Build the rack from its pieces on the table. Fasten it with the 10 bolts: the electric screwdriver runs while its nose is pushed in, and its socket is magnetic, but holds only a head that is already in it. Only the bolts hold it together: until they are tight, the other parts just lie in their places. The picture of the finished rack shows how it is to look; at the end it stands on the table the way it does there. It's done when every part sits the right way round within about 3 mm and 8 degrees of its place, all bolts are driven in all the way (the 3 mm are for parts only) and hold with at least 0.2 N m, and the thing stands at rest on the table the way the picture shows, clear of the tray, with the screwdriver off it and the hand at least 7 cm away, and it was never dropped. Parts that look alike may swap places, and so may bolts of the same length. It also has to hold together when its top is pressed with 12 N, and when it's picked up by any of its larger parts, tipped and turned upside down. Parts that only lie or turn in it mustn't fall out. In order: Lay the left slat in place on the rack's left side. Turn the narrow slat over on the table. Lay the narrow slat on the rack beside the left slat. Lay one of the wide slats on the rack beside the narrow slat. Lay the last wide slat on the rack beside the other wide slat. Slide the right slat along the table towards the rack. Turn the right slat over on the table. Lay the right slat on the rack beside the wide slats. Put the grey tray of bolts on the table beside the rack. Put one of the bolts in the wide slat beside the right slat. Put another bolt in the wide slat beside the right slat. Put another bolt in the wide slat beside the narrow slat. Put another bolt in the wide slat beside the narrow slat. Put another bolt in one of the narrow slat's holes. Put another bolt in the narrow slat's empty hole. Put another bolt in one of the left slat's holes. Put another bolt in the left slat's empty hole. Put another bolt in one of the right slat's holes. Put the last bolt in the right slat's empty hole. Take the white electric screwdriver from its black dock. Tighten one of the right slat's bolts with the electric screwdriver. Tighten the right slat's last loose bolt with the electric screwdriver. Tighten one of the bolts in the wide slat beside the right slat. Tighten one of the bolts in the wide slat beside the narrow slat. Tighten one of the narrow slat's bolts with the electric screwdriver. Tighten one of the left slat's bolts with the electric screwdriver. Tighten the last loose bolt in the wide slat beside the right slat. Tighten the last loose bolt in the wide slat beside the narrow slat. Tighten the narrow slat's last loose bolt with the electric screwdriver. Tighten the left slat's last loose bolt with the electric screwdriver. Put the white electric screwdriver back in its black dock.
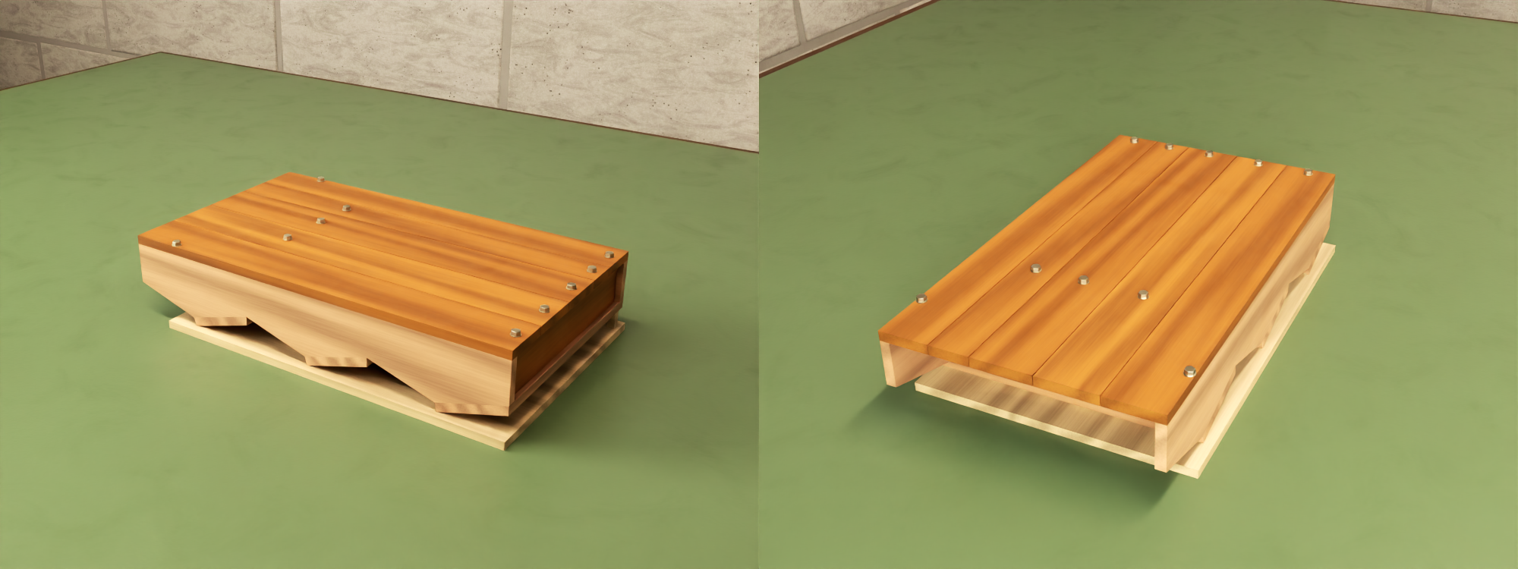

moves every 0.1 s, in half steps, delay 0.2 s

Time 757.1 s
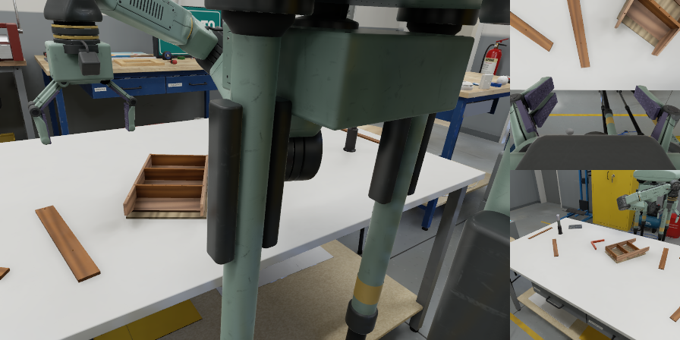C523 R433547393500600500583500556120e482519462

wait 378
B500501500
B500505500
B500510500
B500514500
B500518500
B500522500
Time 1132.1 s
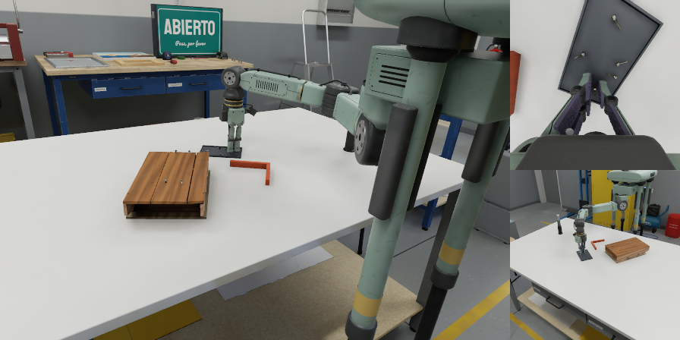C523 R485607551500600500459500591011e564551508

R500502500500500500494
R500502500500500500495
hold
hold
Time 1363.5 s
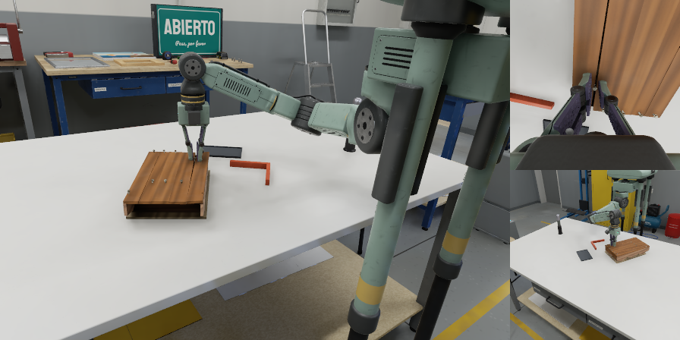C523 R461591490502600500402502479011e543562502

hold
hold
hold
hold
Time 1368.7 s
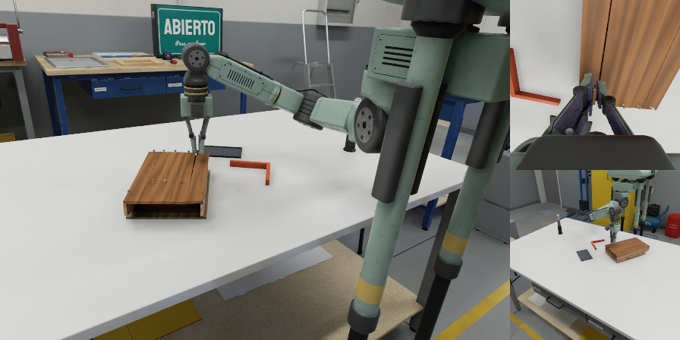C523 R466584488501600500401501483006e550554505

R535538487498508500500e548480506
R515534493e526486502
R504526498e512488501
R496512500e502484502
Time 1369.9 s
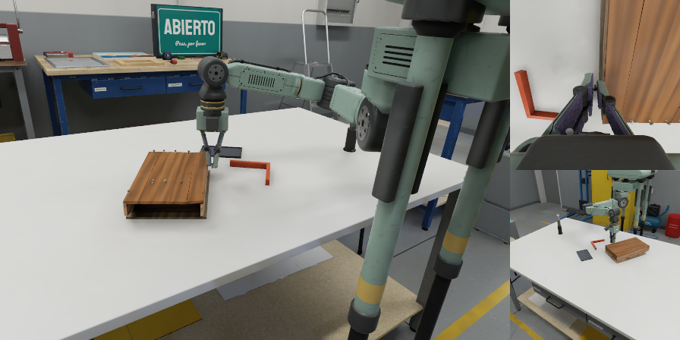C523 R474593484500600500400500491006e560546507

R504500500
R504500500
hold
hold
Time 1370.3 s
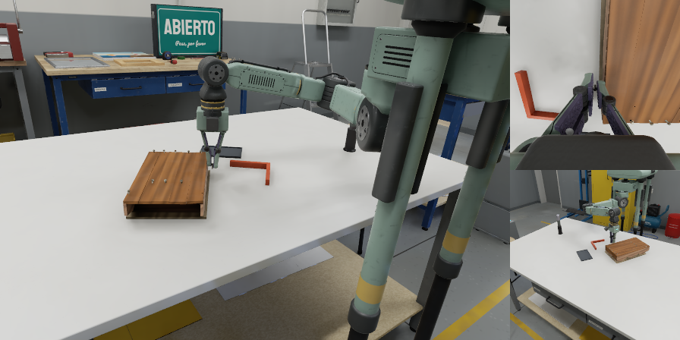C523 R475593484500600500400500491006e561546507

hold
hold
hold
hold
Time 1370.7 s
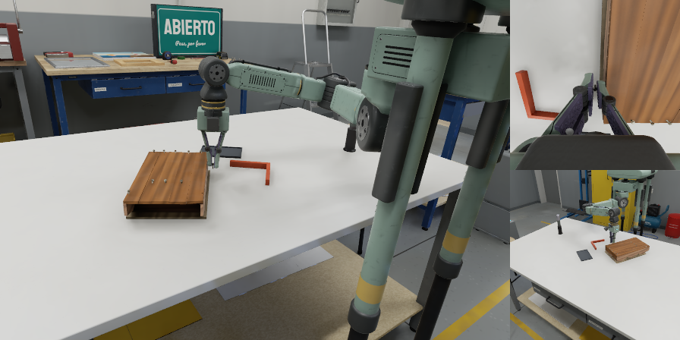C523 R475593484500600500400500491006e561546507

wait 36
R498496500
R496482504e500468500
R495470508500504500500e500448500
R495470512500514500500
R493478513500524500500
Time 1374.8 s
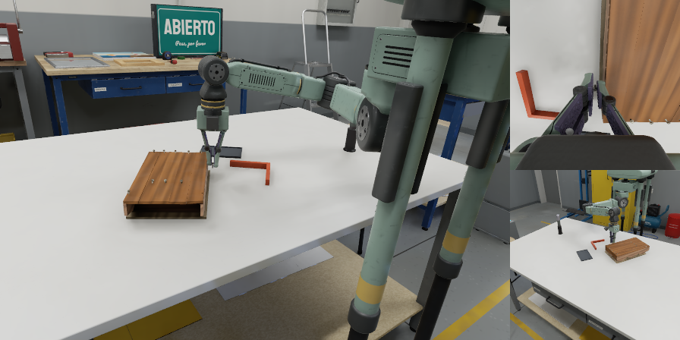C523 R474590485500600500400500491005e561541508

R493484515500530500500
R495488516500536500500
R495490516500540500500e500488500
R493492515500540500500
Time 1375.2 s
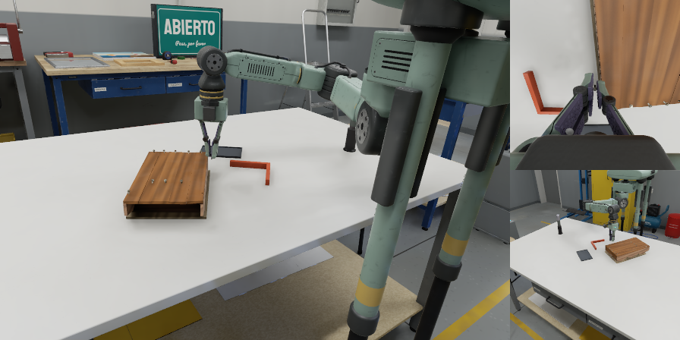C523 R473586488500600500400500510005e560538507

R492494519502540500500
R490496521500538500500
R490494523500538500500
R490496523500538500500e496490500
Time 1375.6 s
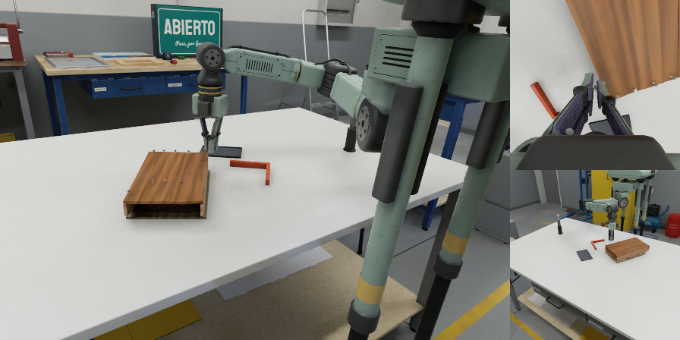C523 R472584491500600500407500538005e559537507

R490498525502540500500
R490500527502540500500
R490502525500538500500
R490502525500538502500
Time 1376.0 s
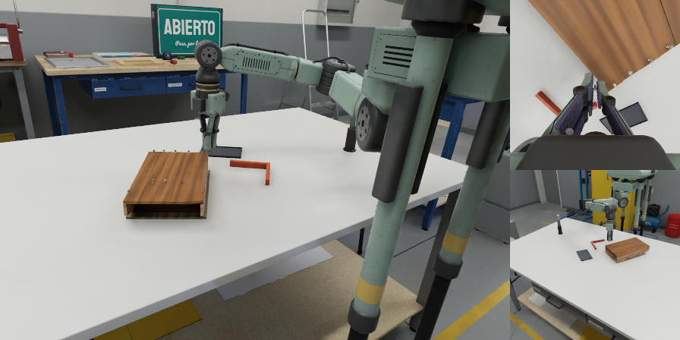C523 R469584496500600500422500562005e558535507

R490502525500538502500e494494499
R490502527500538500500
R488502527500538500500
R490506525502538500500
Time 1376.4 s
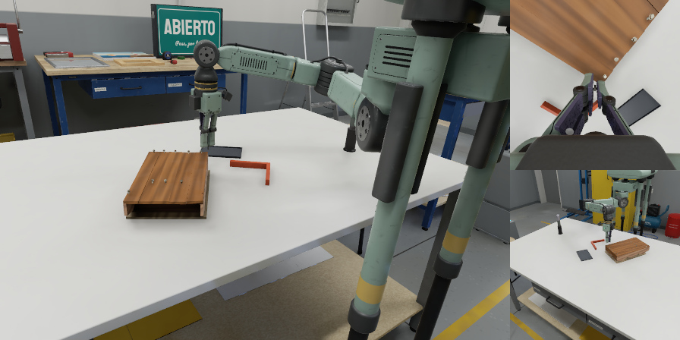C523 R467584502500600500442500582005e557535507

R490506521502540500500
R492508517500540500500
R493510515500538500500e494498499
R493514513500536500500
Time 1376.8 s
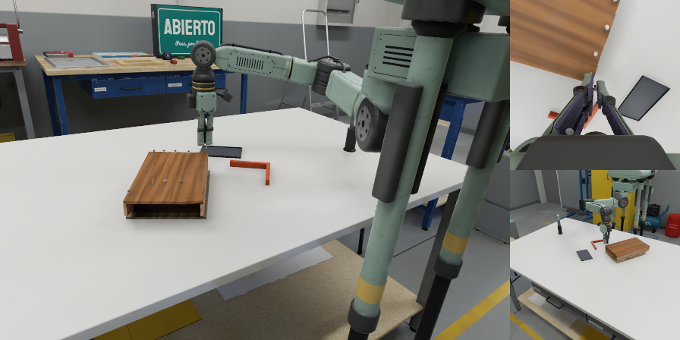C523 R465585507500600500468500595005e555535507

R493518511500526500500
R495524510500516502500
R497526506
R500524502
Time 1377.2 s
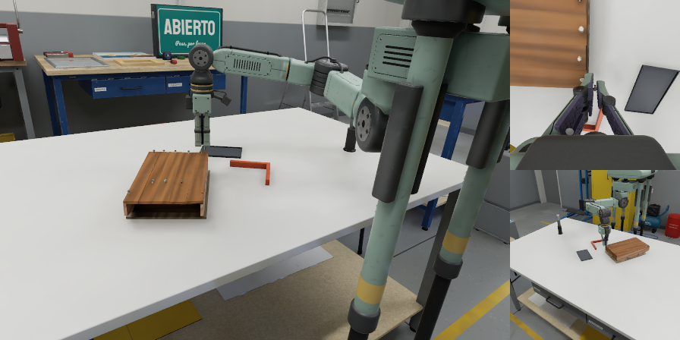C523 R464588510500600500489500599005e553537506

R498514496
R501506492
R501502494
R500502496
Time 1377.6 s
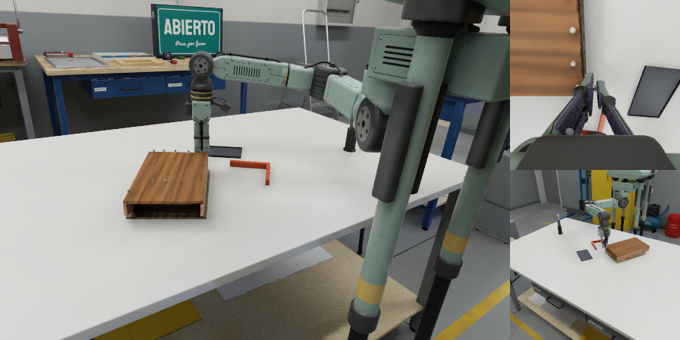C523 R463592510500600500491500600005e554539507

hold
hold
R500500500
hold
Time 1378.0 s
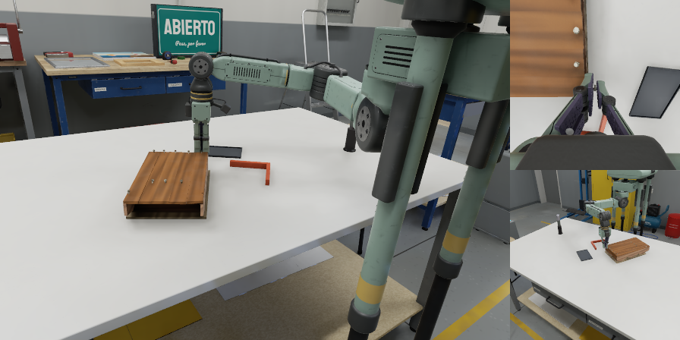C523 R463593509499600500491500600005e554539507

R500502504
hold
R500500502500500498500
hold
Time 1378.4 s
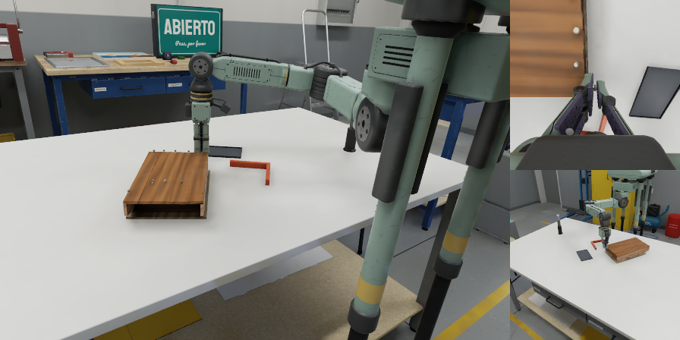C523 R463593509500600500491500600005e554539507

hold
hold
hold
hold
hold
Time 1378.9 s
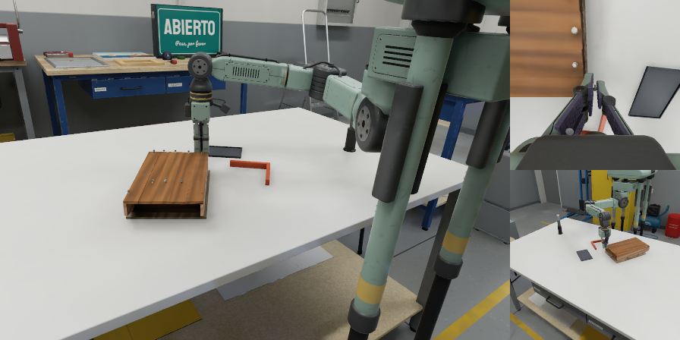C523 R463593509500600500491500600005e553539507

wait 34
R500494500
R502478498
R505464494e504476500
R507458489500498500500
R507466485500490500500
R506478482500478500500
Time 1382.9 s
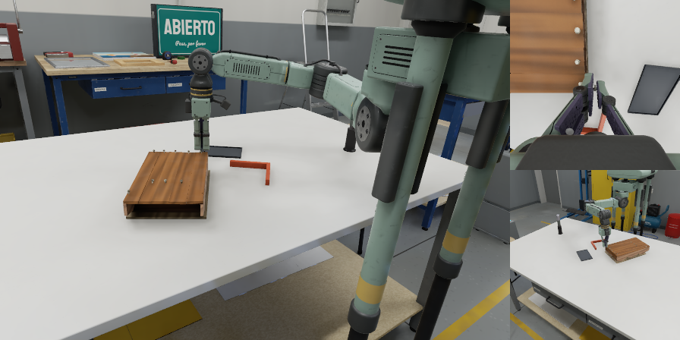C523 R464588509500600500491500600005e554535506

R505488486500468500500
R507492489500464500500
R507494489500464500500e506496501
R507496487500462500500
